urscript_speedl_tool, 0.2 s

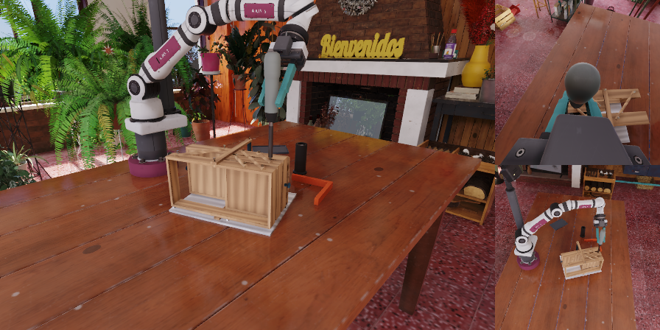R 50 98 641, -33 77 -55, -86 0 52, 29. Camera 395, 0 36 93, 100 1 0

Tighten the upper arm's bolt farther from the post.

speedl(in_tool([-0.003, -0.002, -0.003, 0.00, 0.00, 0.00]), a=5)
rq_move(254)
